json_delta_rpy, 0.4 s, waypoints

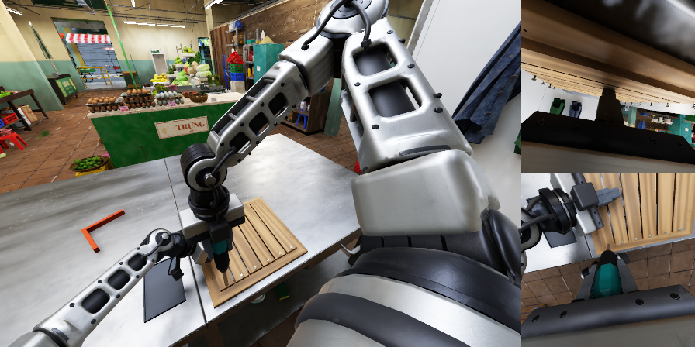R 329 -177 943, 1 0 -100, -29 -96 -1, 32. L 436 -252 799, -10 -80 -60, 99 -12 0, 0. Base. Head -47 33. Camera 100 -66 1293, 58 -61 -54, -73 -68 0

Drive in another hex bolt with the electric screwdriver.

{"right": {"position": {"x": -0.2, "y": -0.7, "z": -3.0}, "rotation": {"roll": -0.2, "pitch": 0.1, "yaw": -0.6}, "grip": 0.00}, "left": {"position": {"x": 0.1, "y": 1.4, "z": -3.8}, "rotation": {"roll": 0.5, "pitch": -0.2, "yaw": 0.1}}, "head": {"pan": 0.1, "tilt": 0.0}}
